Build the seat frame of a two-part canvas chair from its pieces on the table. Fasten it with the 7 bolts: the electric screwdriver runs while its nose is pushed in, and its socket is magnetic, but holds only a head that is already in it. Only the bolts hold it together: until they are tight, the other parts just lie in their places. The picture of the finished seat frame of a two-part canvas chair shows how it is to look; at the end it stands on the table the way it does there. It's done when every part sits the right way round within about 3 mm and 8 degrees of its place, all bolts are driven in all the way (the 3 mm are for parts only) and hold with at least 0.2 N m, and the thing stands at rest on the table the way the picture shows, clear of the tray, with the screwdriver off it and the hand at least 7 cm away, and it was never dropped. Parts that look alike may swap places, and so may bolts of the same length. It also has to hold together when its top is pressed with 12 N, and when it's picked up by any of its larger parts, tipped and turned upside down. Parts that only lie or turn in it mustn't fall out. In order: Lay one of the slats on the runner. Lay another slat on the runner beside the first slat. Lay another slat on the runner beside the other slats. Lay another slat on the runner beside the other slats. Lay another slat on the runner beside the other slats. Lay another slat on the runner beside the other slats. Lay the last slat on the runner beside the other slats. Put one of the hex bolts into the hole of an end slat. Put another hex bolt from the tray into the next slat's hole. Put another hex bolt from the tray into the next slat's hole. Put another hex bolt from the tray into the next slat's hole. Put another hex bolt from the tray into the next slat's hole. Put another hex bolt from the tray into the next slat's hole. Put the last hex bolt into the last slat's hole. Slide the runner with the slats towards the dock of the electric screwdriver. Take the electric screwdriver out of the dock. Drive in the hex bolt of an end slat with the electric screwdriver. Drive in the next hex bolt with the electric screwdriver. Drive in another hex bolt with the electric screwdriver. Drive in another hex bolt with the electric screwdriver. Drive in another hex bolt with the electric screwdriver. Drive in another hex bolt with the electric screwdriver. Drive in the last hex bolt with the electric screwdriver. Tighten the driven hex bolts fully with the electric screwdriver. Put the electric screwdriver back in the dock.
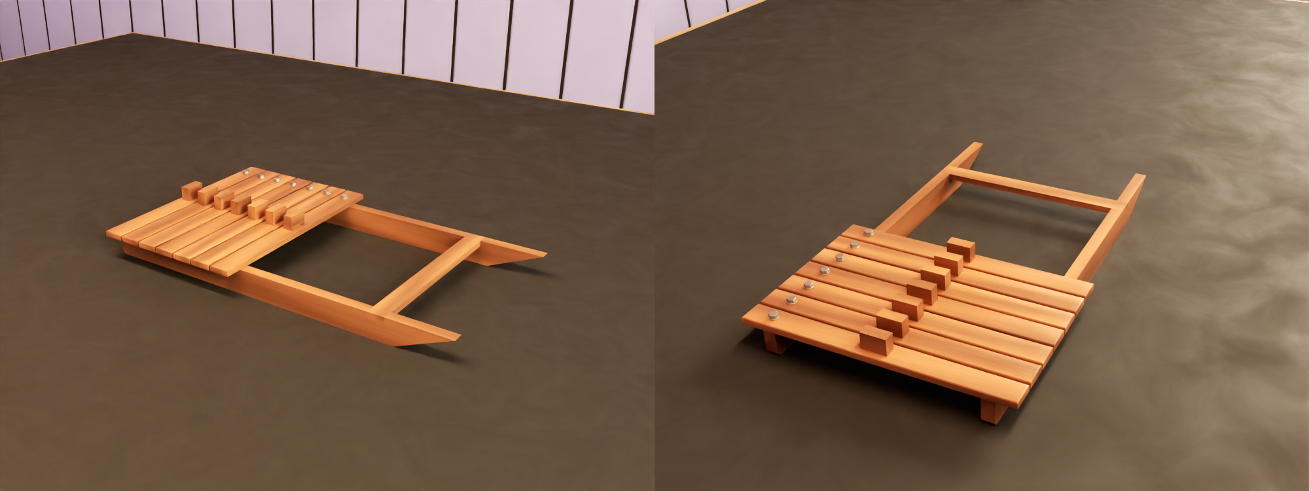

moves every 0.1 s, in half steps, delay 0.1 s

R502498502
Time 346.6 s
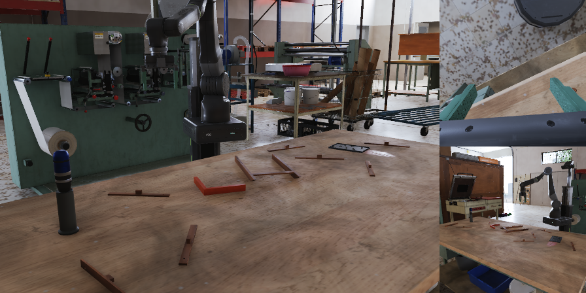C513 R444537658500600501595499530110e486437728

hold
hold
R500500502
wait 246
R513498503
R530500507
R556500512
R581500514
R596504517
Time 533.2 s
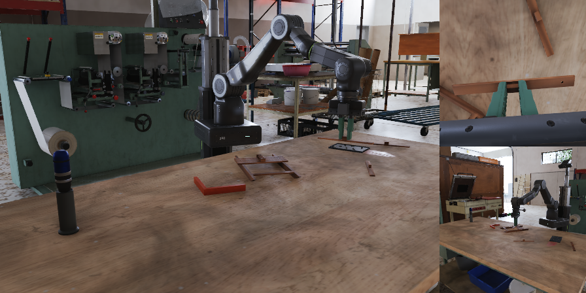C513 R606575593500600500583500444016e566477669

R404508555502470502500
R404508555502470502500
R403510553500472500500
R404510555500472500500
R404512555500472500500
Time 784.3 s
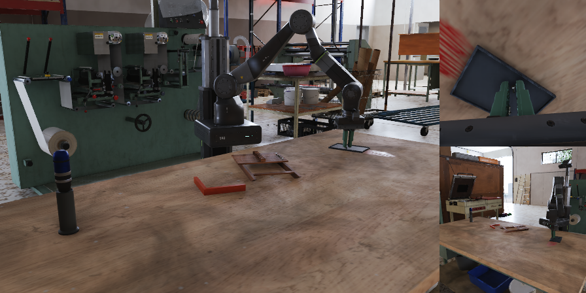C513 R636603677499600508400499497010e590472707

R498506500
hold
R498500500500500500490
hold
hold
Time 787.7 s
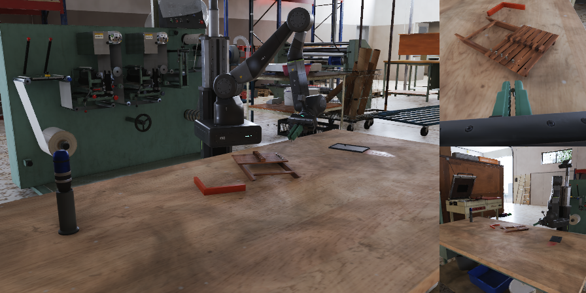C513 R569587651441545433425500566006e587470705

R437512484478520521500
R454520486487512513500
R471522490494506508500
R482520494
R489514498
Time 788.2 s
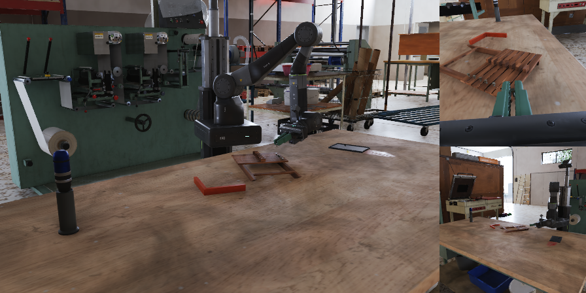C513 R556591647427525436434500575006e594485694

R494508499
hold
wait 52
R498500500
R497500497
R497500495
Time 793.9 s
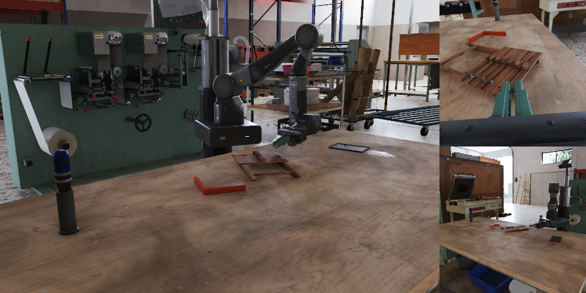C513 R556593647428526436434500575006e595488693

R496500493
R496500491
R495500489
R496500491
R496500491
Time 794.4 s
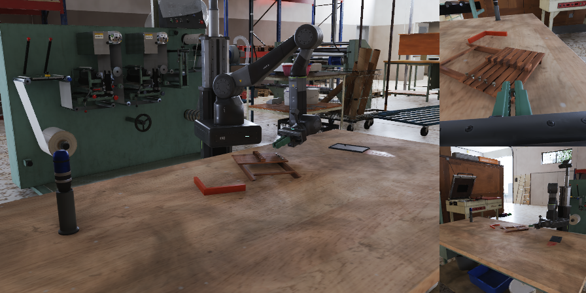C513 R555593644427526436434500575006e594488690

R496500491
R496500491
R498498490
R498498490
R498500490
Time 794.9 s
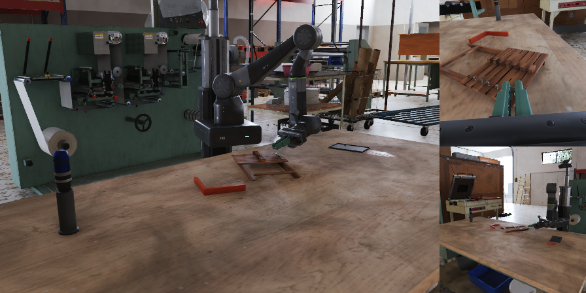C513 R555593641427526436434499575006e593488688

R496500491
R496500491
R496500491
R496500491
R498500490
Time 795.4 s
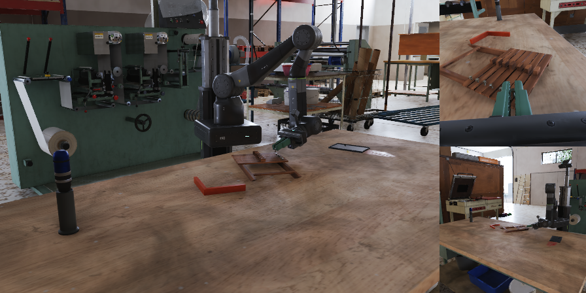C513 R554593639427526436434500575006e591489685

R498500490
R496502493
R497504497
hold
hold
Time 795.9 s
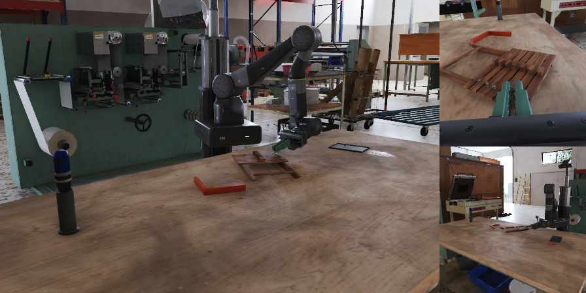C513 R554594636427526436434500575006e591489683

R496500501
R496502501
hold
R500500502
R498502502
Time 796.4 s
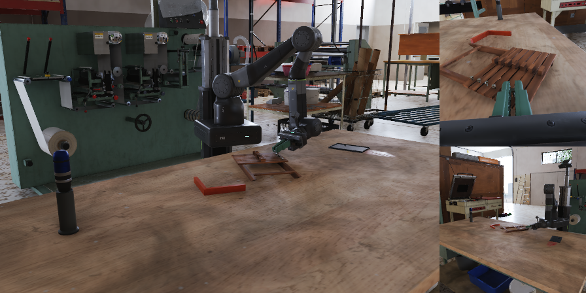C513 R554595636427526436434500575006e591490683

R498504502
R497506503
R498498500
hold
hold
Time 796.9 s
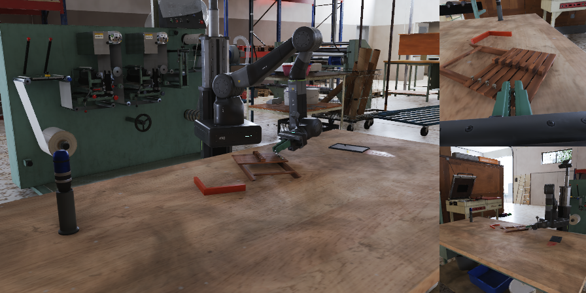C513 R554595636428525436434500575006e591490683

R497500503
hold
hold
hold
hold
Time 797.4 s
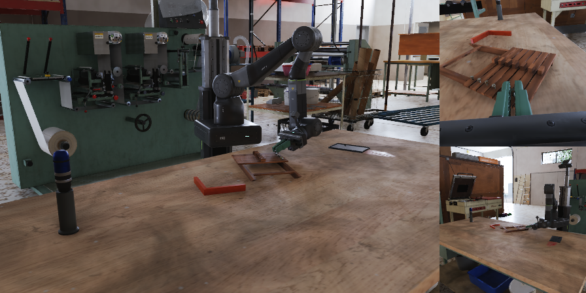C513 R554595636428525436434500575006e591490683

hold
hold
hold
hold
hold
hold
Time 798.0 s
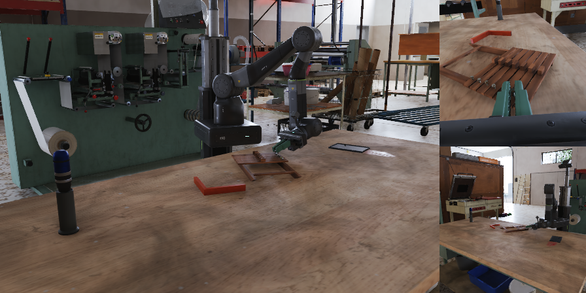C513 R554595636428525436434500575006e591490683

hold
hold
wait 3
R498498500
R498496500
hold
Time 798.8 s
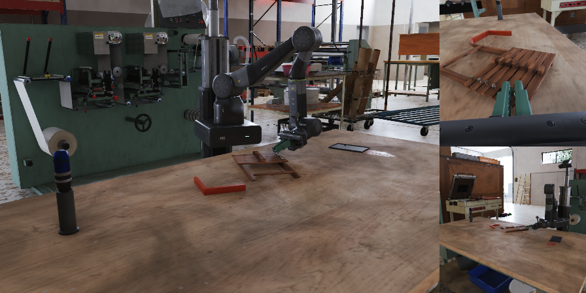C513 R554595636428526436434500575006e591490683

R498498500
R498500500
hold
R496500501
R498500498
R498500500
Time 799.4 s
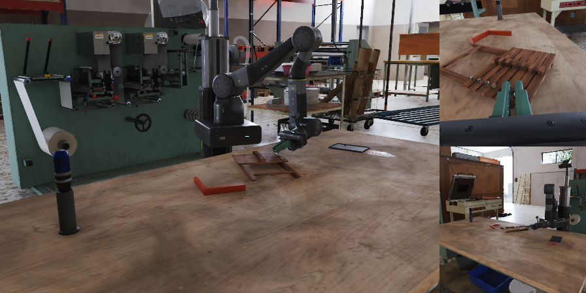C513 R554595636427526436434500575006e591490683

hold
R499500504
hold
R497500503
R496500501
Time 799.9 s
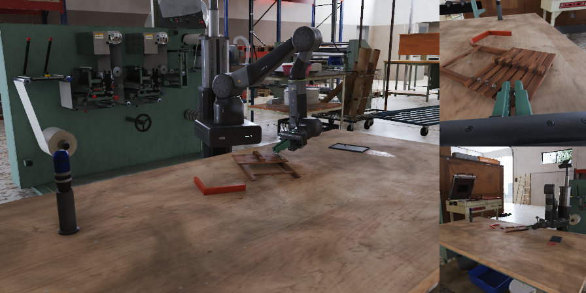C513 R554595636427525436434500575006e591490683

R498500500
R500500500
R498502500
R498504502
R498504502
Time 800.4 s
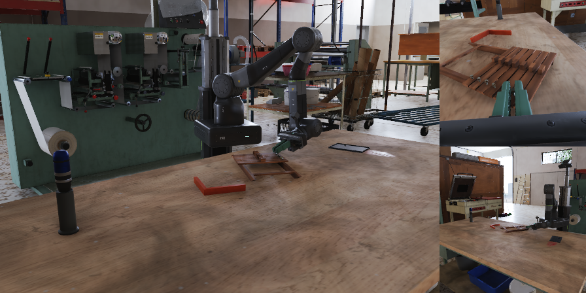C513 R554596636428526436434500575006e591491683

R498502502
R498502500
hold
hold
hold
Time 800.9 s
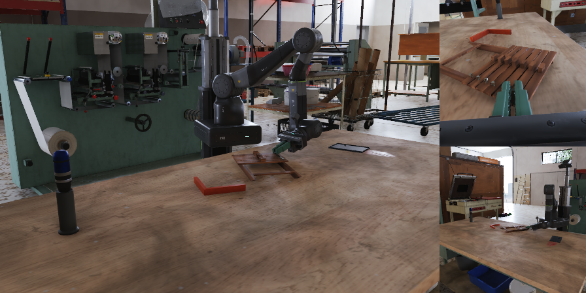C513 R554596636427526436434500575006e591492683

hold
hold
hold
hold
hold
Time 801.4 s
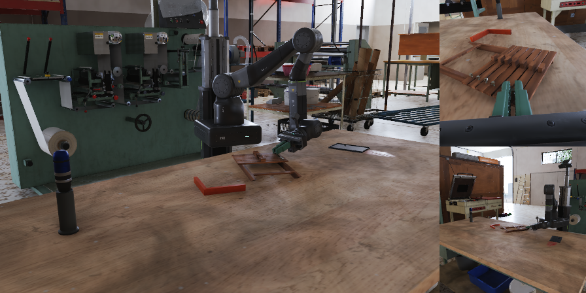C513 R554596636427526436434500575006e591492683

hold
hold
hold
hold
hold
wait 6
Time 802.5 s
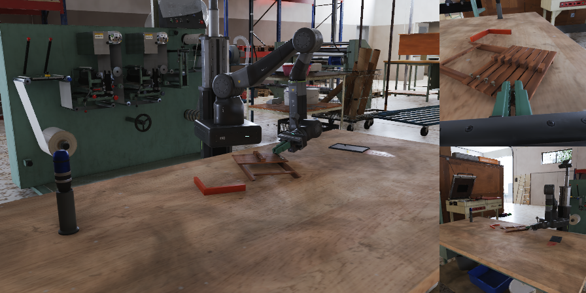C513 R554596636427526436434500575006e591492683

hold
hold
hold
hold
hold
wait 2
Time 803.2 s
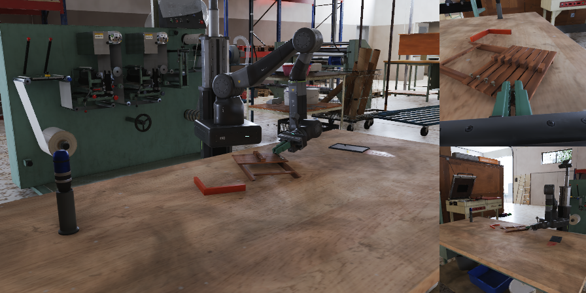C513 R554596636427526436434500575006e591492683

hold
hold
hold
hold
hold
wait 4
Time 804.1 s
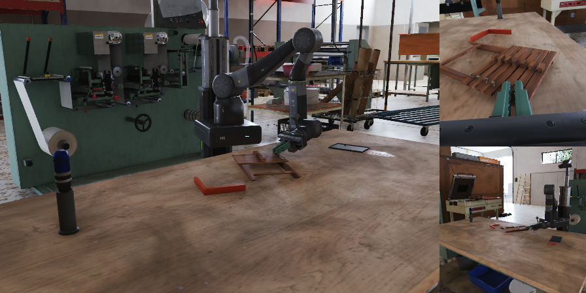C513 R554596636427526436434500575006e591492683

hold
hold
hold
hold
hold
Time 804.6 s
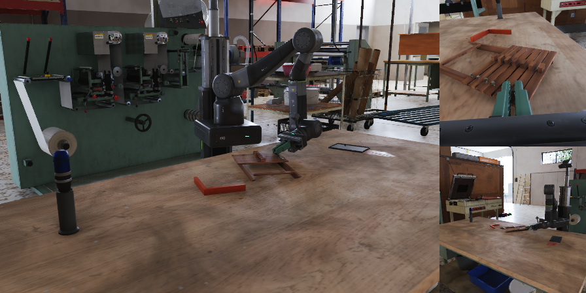C513 R554596636427526436434500575006e591492683

hold
hold
hold
hold
hold
hold
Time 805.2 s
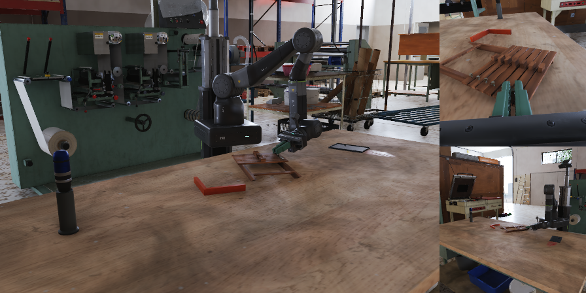C513 R554596636427526436434500575006e591492683

hold
hold
hold
hold
hold
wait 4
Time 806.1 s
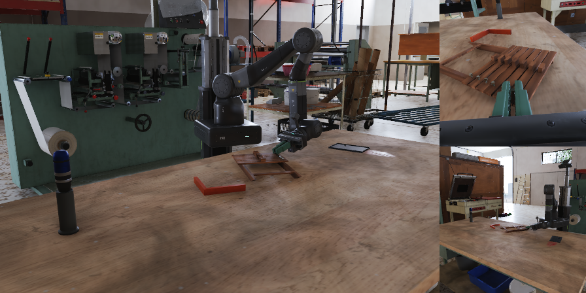C513 R554596636427526436434500575006e591492683

hold
hold
R498498502500500500514
R498498502500500500508
hold
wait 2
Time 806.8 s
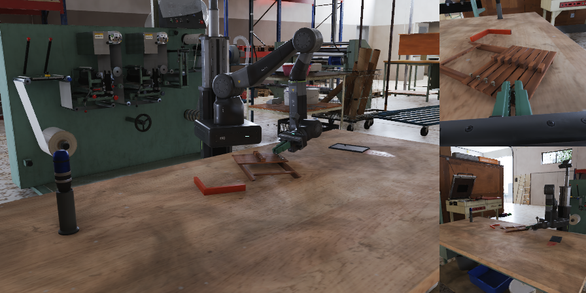C513 R554596637427525436434499575006e592492683

hold
R498496502
R501492504
R509482510500502498500
R519472518502506498500
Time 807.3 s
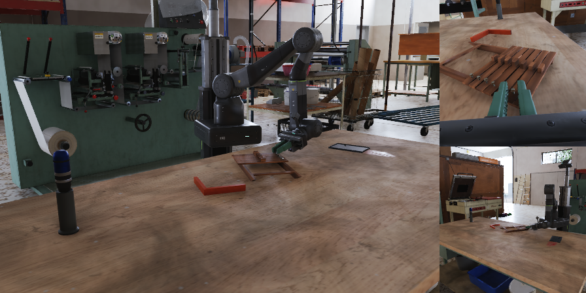C513 R554596637428526436434499575014e592491684

R529466526505514493500
R540468538509530488500
R550476546512542481500
R555486551513552475500
R557494551512556473486
